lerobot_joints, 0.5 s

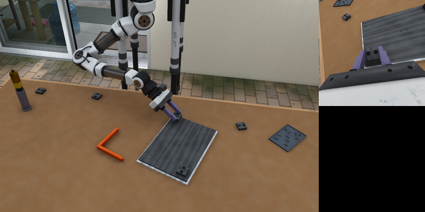R joints 67 62 -111 134 -125 41 0, 599 230 811, 27 77 -58, 94 -33 0, 37. Torso joints 625. Base. Camera 1562 315 1671, -75 -13 -64, -18 98 1
{"j1.pos": 66.7, "j2.pos": 61.7, "j3.pos": -111.2, "j4.pos": 134.0, "j5.pos": -124.5, "j6.pos": 41.0, "j7.pos": 0.3, "grip.pos": 34, "t1.pos": 624.9, "forward.pos": 0.0, "left.pos": 0.0, "turn_left.pos": 0.0}

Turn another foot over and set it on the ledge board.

{"j1.pos": 67.0, "j2.pos": 60.7, "j3.pos": -113.1, "j4.pos": 132.7, "j5.pos": -125.7, "j6.pos": 39.3, "j7.pos": -0.9, "grip.pos": 0, "t1.pos": 624.9, "forward.pos": 0.0, "left.pos": 0.0, "turn_left.pos": 0.0}
